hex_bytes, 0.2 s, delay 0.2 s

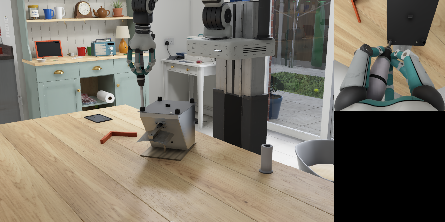R -100 224 1510, -6 99 11, 27 12 -96, 17, tips 0 -31 149, 15 -3 145, 6 5 140, -5 9 142, -17 3 145. Base. Camera 571, -1 24 97, 100 2 0

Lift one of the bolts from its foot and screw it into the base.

81B8127FF800800800FCC80080080080D80080B7F4806801800800800800800800800800800
